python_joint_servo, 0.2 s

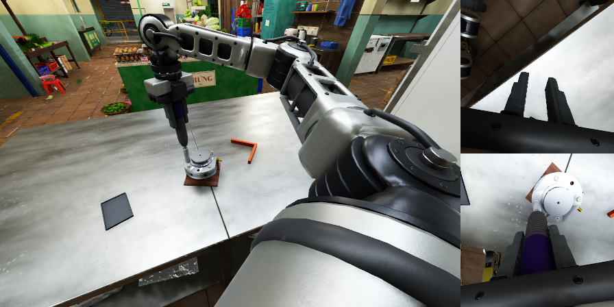R joints 101 52 -88 86 -84 102 36, 486 -299 260, -1 0 -100, -1 -100 0, 31. L joints 99 46 -100 99 -85 86 -28, 460 211 172, 0 0 -100, 98 18 0, 24. Torso joints 376. Base. Head -50 40. Camera 95 -65 498, 49 -59 -64, -77 -64 0
right.servo_j([1.766, 0.907, -1.528, 1.505, -1.458, 1.779, 0.626])
right.gripper.move(0.031)
left.servo_j([1.723, 0.809, -1.739, 1.730, -1.477, 1.502, -0.482])
left.gripper.move(0.024)
torso.move(0.376)
base.move(0.000, 0.000, 0.000)
head.move(-0.873, 0.699)

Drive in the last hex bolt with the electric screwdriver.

right.servo_j([1.795, 0.932, -1.515, 1.480, -1.455, 1.820, 0.581])
right.gripper.move(0.021)
left.servo_j([1.723, 0.809, -1.739, 1.731, -1.478, 1.501, -0.481])
base.move(0.000, 0.000, -0.001)
head.move(-0.870, 0.699)
